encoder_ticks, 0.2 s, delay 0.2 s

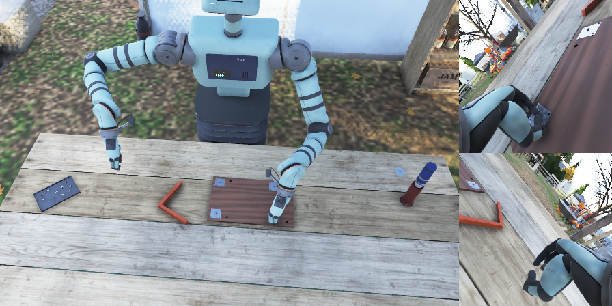R joints 6 78 -1 120 80 -68 45, 451 -382 880, 0 0 -100, 99 16 0, 4, tips 15 27 90, 15 52 92, 6 37 62. L joints 33 28 -18 96 51 -84 37, 559 189 767, 0 0 -100, -96 30 0, 0, tips 15 -30 90, 16 -45 91, 6 -36 59. Torso joints 210. Base. Camera 1201 86 1905, -63 -6 -77, -9 100 0
2116,2935,2034,3412,2957,1279,2557,4,15,27,90,15,52,92,6,37,62,2419,2368,1840,3140,2632,1093,2467,0,15,-30,90,16,-45,91,6,-36,59,210,0,0,2048

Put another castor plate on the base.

2117,2935,2034,3411,2958,1279,2557,5,15,27,90,15,52,92,6,37,62,2420,2368,1839,3140,2632,1092,2467,2,14,-27,90,16,-49,91,5,-36,59,210,0,0,2048
